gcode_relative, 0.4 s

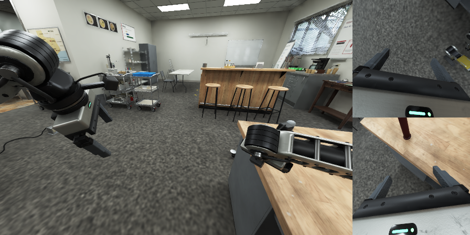R 508 -210 157, 53 -44 -72, -63 -78 1, 107. L 345 280 291, 42 0 -91, -78 -51 -37, 108. Base. Camera 126 22 481, 87 22 -45, 24 -97 0

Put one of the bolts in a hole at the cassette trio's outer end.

T1 G91 G1 X-7.5 Y-18.7 Z0.0 A-0.1 B-0.1 C-2.3 S107.0
T2 G91 G1 X10.5 Y-12.5 Z-0.5 A-0.1 B0.1 C-2.3 S108.0
M100 (base) 2.6 0.0 -3.2
